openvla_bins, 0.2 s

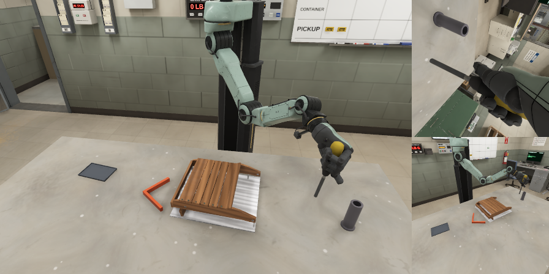R 356 116 745, -47 72 -52, 88 39 -26, 0, tips 80 115 95, 28 41 85, 7 39 84, -15 35 74. Base. Camera 768, -1 -85 -53

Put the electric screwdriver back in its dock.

163 127 123 128 132 122 0 128 128 128 128 128 128 128 128 128 128 128 128 128 128 128
